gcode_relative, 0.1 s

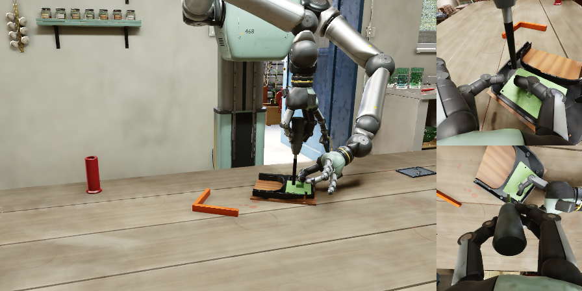R 545 -51 956, -1 0 -100, -15 99 0, 27, tips 0 -23 144, 23 18 146, 0 22 146, -23 78 145. L 540 -25 815, 16 -91 -37, -97 -9 -20, 13, tips 0 16 129, 23 -102 129, 0 -15 131, -23 -103 129. Base. Camera 1482 -562 1211, -93 27 -26, 28 96 0

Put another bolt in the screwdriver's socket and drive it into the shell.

T1 G91 G1 X0.2 Y-0.1 Z2.2 A0.0 B0.0 C0.0 S12.0
T2 G91 G1 X-0.7 Y3.4 Z4.6 A0.4 B-0.3 C-0.3 S12.7
T2 M100 (thumb) 0.0 -0.9 0.0
